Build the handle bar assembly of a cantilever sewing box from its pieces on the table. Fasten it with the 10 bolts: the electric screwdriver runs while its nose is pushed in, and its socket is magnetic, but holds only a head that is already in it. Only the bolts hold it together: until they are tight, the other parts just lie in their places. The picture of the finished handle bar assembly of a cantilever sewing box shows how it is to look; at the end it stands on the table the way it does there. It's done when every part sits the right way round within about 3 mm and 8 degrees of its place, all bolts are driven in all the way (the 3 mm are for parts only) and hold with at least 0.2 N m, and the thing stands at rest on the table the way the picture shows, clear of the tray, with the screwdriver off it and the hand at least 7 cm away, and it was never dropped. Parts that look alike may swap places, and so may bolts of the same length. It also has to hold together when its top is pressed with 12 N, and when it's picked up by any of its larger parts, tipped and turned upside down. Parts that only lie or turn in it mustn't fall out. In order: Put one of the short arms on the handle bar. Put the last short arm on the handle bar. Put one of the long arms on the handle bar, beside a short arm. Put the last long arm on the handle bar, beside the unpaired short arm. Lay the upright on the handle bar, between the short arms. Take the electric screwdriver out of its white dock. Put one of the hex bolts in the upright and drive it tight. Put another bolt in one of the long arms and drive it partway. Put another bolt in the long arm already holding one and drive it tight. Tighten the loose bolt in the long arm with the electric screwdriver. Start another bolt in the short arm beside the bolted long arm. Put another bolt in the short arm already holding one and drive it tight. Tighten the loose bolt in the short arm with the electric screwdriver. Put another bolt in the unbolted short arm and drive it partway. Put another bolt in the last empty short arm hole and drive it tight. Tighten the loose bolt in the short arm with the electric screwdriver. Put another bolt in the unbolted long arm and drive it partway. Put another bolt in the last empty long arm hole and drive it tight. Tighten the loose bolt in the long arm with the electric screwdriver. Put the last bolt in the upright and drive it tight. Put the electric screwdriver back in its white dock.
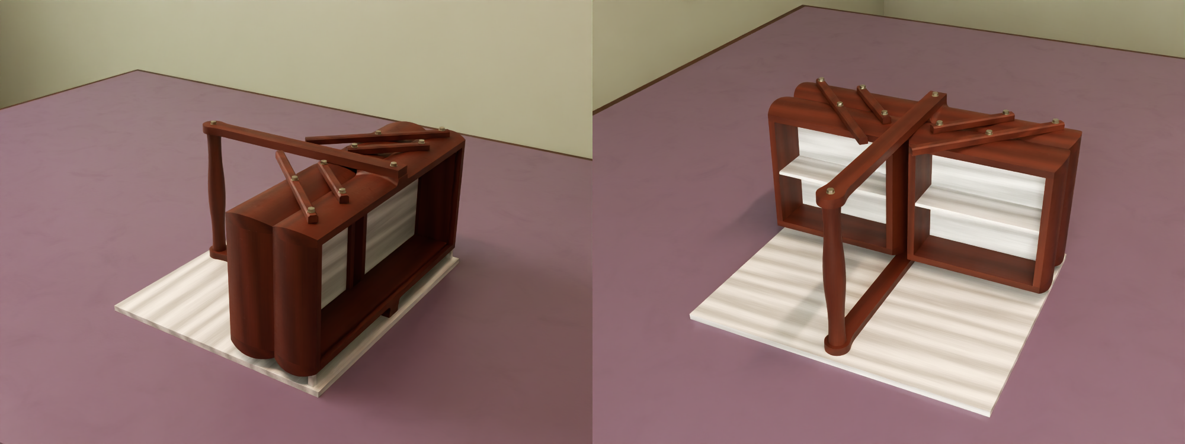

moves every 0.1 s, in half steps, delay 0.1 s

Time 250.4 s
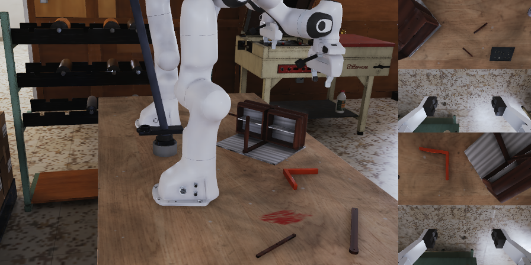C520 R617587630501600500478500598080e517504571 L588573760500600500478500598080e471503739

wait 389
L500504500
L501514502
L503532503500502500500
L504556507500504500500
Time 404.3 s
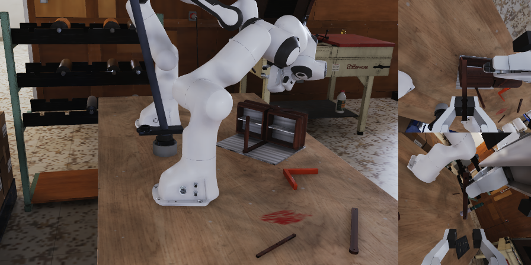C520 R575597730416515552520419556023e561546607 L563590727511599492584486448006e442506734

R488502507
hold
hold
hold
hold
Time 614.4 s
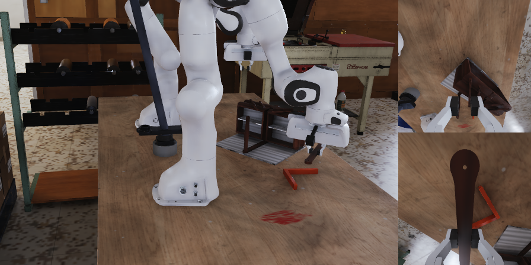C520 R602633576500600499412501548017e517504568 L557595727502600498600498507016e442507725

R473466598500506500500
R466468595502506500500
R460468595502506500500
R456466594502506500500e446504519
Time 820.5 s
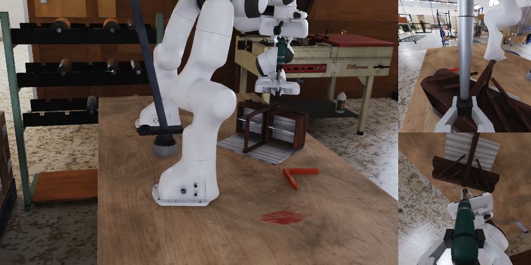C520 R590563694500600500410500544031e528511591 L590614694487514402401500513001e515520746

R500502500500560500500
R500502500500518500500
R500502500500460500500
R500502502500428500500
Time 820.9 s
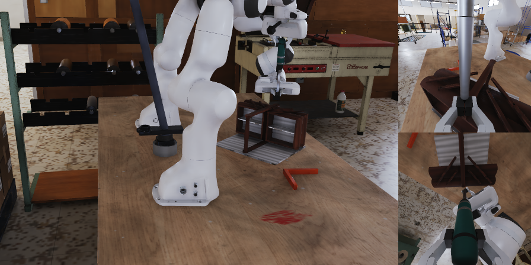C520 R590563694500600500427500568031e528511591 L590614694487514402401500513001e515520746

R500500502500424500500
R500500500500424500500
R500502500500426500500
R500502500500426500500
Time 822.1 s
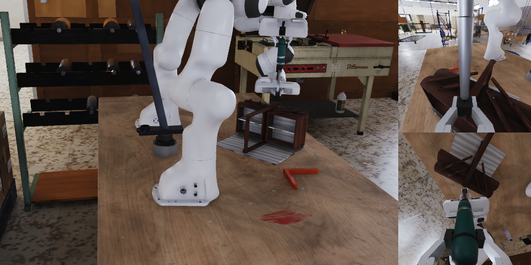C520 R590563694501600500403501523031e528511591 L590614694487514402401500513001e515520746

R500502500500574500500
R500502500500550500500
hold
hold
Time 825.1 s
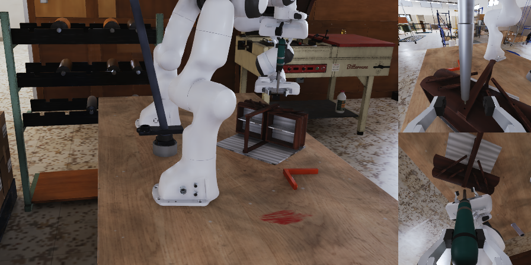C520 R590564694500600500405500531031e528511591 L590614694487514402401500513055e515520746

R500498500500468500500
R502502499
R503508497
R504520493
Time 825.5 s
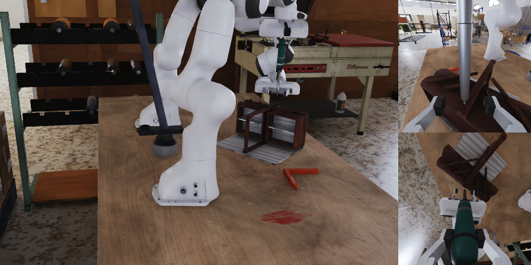C520 R590564694500600500400500503031e528512591 L590614694487514402401500513055e515520746

R505530489
R505532489
R504522491
R501510494
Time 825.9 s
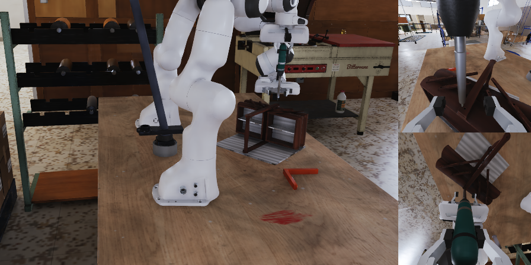C520 R591570692500600500400500504031e528511590 L590614694487514402401500513055e515520746

hold
R500500500
hold
hold
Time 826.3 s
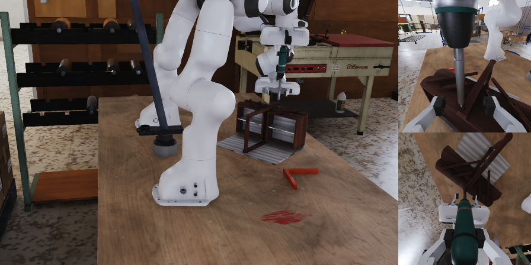C520 R591572692500600500400500504031e528511590 L590614694487514402401500513055e515520746

hold
hold
hold
hold
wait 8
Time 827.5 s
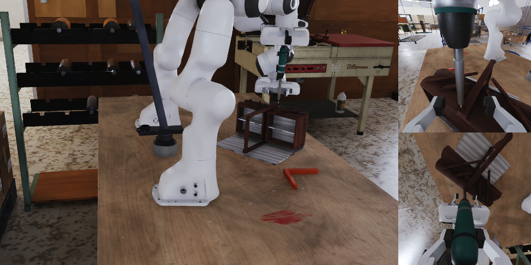C520 R591572692500600500400500504031e528511590 L590614694487514402401500513055e515520746

hold
hold
hold
hold
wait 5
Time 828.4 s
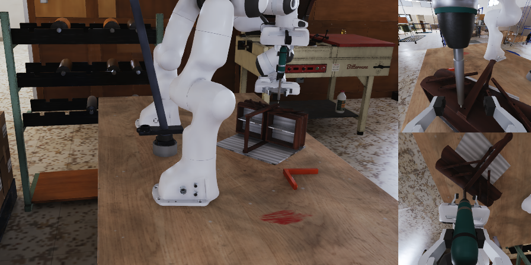C520 R591572692500600500400500504031e528511590 L590614694487514402401500513055e515520746

hold
hold
hold
hold
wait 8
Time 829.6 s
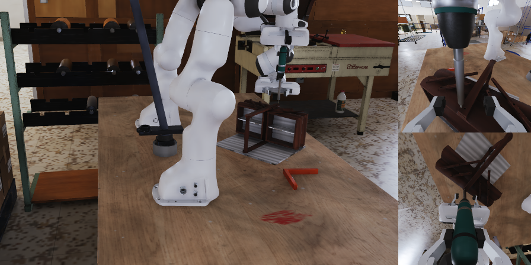C520 R591572692500600500400500504031e528511590 L590614694487514402401500513055e515520746

hold
hold
hold
hold
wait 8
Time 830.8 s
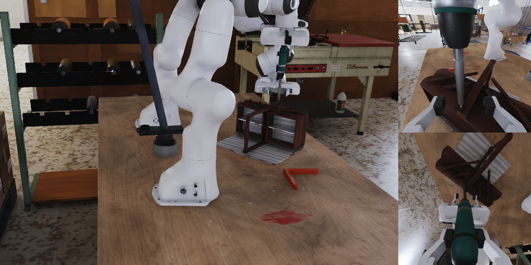C520 R591572692500600500400500504031e528511590 L590614694487514402401500513055e515520746

hold
hold
hold
hold
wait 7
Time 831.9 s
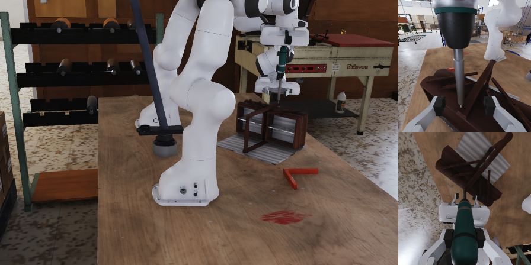C520 R591572692500600500400500504031e528511590 L590614694487514402401500513055e515520746

hold
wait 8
R498500500
R494502500
R491502502
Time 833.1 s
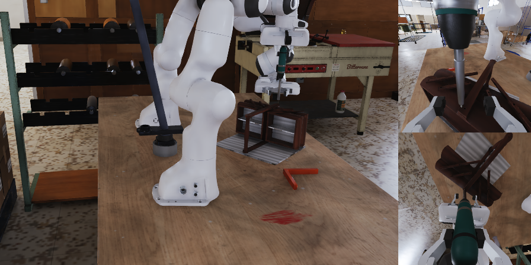C520 R591572692500600500400500504031e528511590 L590614694487514402401500513055e515520746

R493500504
R495500503
R498502500
R500504500
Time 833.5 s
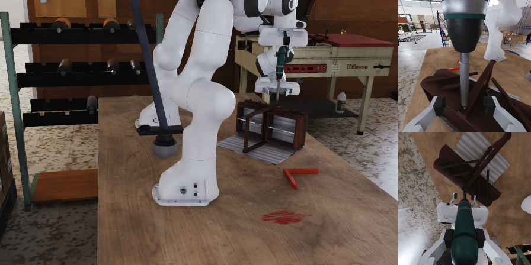C520 R590573692500600500400500504031e528511590 L590614694487514402401500513055e515520746

hold
R500504500
R500504500
R500502500
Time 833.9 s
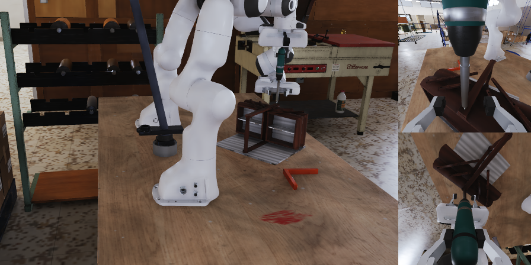C520 R590574692500600500400500504031e528511590 L590614694487514402401500513055e515520746

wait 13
R500500500
R500502500
hold
R500502500
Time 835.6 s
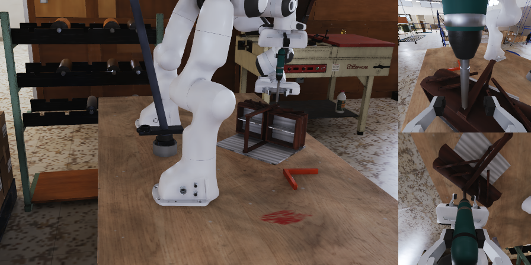C520 R590574692500600500400500504031e528511590 L590614694487514402401500513055e515520746

R500502500
R500502500
R500502500
R500502500
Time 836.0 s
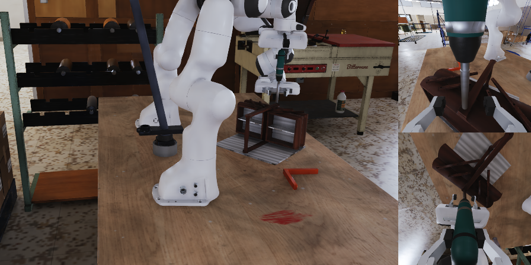C520 R590575692500600500400500504031e528511590 L590614694487514402401500513055e515520746

hold
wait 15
R500498500
R500494500
R500492500
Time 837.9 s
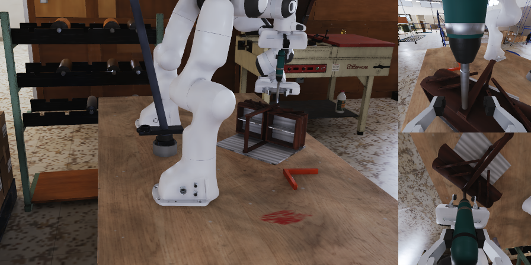C520 R590575692500600500400500504031e528511590 L590614694487514402401500513055e515520746

R500492498
hold
R500500498
R500502500
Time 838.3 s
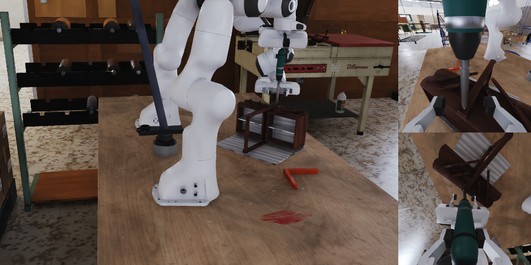C520 R590575692500600500400500504031e527511590 L590614694487514402401500513055e515520746

R500502500
R500502500
R500502500
R500502500
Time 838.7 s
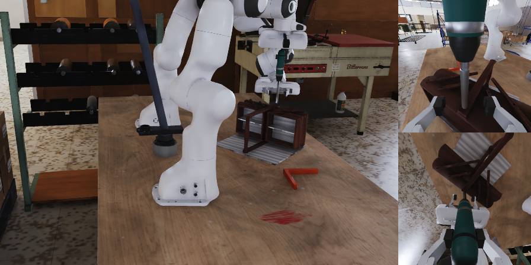C520 R590575692500600500400500504031e528511590 L590614694487514402401500513055e515520746

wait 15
R500500500
R500496500
R500494500
R500492502
R500494502
R500498502
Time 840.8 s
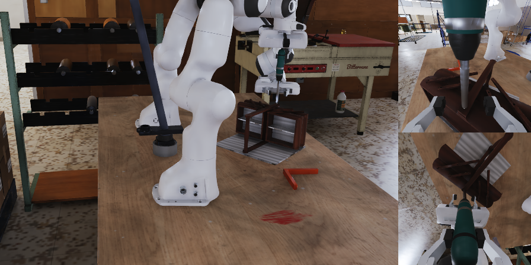C520 R590575692500600500400500504031e528511590 L590614694487514402401500513055e515520746

R500502500
R500502500
R500502500
R500502500
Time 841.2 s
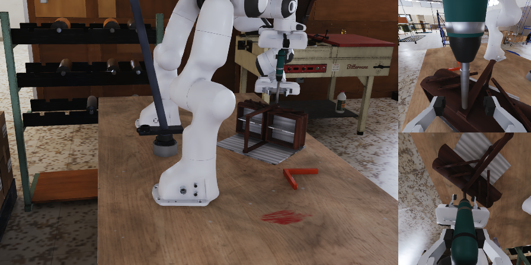C520 R590575692500600500400500504031e528511590 L590614694487514402401500513055e515520746

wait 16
R500504500
R500506500
R500510500
R500510500
R500510500
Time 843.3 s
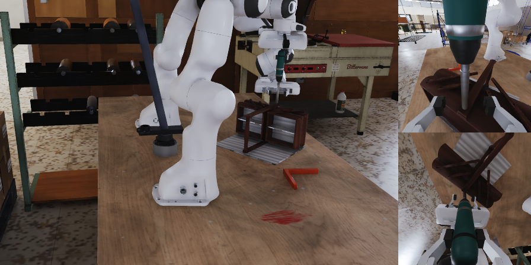C520 R590576692500600500400500504031e528511590 L590614694487514402401500513055e515520746

R500510500
R500512500
R500512500
R500512500
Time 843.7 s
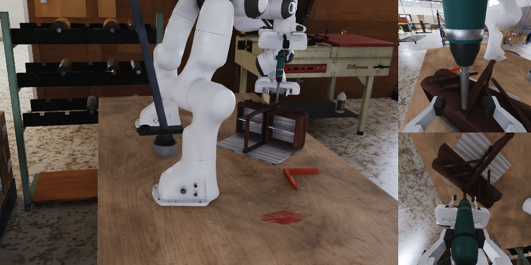C520 R590576692500600500400500504031e528511590 L590614694487514402401500513055e515520746

hold
hold
hold
hold
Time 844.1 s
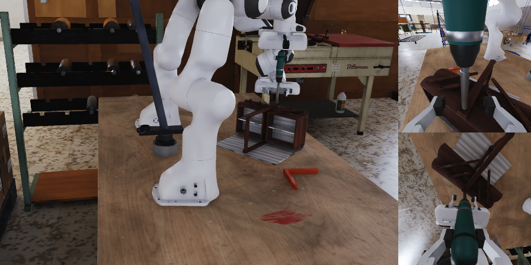C520 R590576692500600500400500504031e528511590 L590614694487514402401500513055e515520746

hold
hold
hold
hold
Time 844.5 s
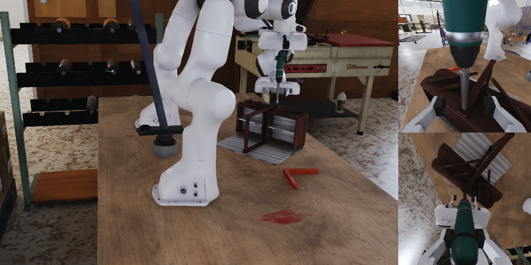C520 R590577692500600500400500504031e528511590 L590614694487514402401500513055e515520746

hold
hold
hold
hold
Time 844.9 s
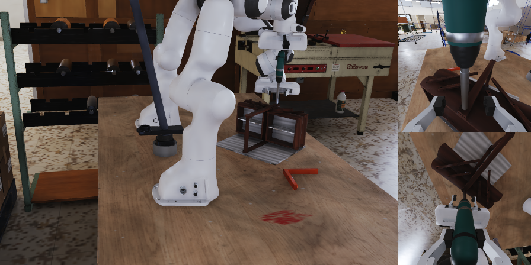C520 R590577692500600500400500504031e528511590 L590614694487514402401500513055e515520746

hold
hold
hold
hold
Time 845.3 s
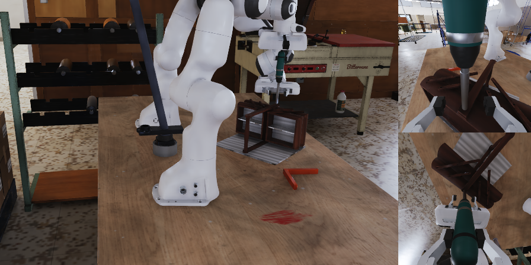C520 R590577692500600500400500504031e528511590 L590614694487514402401500513055e515520746

hold
hold
hold
hold
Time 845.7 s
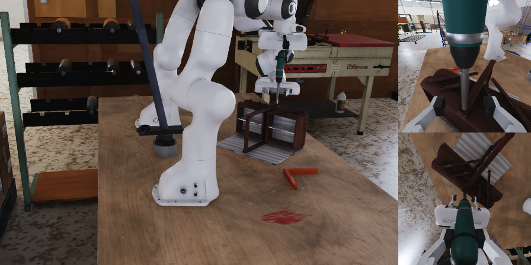C520 R590577692500600500400500504031e528511590 L590614694487514402401500513055e515520746

hold
hold
hold
hold
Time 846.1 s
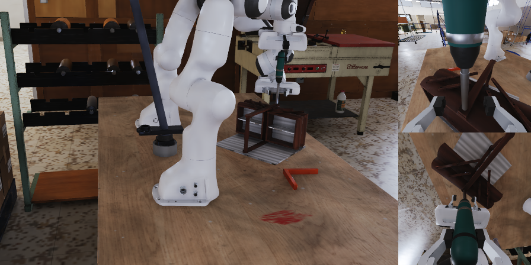C520 R590577692500600500400500504031e528511590 L590614694487514402401500513055e515520746

hold
hold
hold
hold
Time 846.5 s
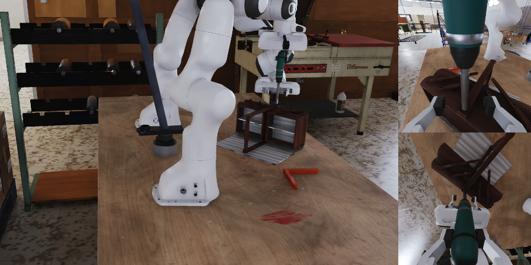C520 R590577692500600500400500504031e528511590 L590614694487514402401500513055e515520746

L500498506
R500508500 L502496515
L504492532
L506486551
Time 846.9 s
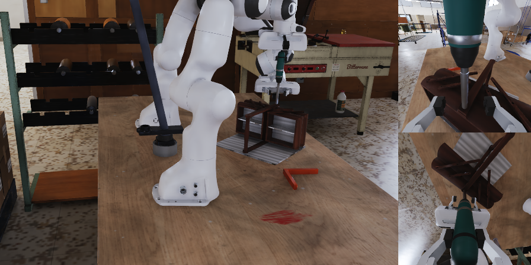C520 R590577692500600500400500504031e528511590 L590614695487514402401500513055e515520747

R500508500 L507492572503500497500
L504506590509502490500
L501522601515504481500
R500508500 L499532603524506471500
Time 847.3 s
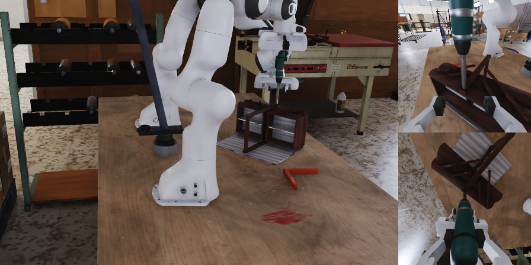C520 R590577692500600500400500504031e528511590 L591613707487516402401502513055e514520751

L499538601529510466500
R498508500 L502538599532514463500
L499540601535516461500
R498508500 L496538604536518462500
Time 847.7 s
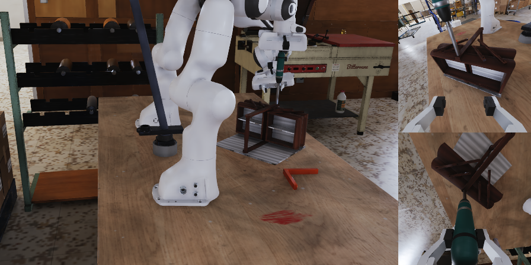C520 R590577692500600500400500504031e528511590 L591619728488535407404520521055e513520754

L494536606536520464460
R500510498 L494536606535520466460
L494536604537522468460
L494538604537526468500
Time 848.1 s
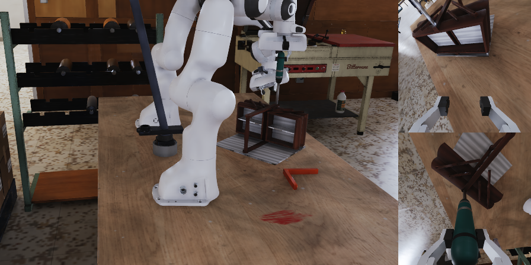C520 R590578692500600500400500504031e528511590 L590628753490563423419539543037e511519756

L497538602538528470500
L499538603538530472500
R500510500 L501538601537530474500
L499540603539532477500
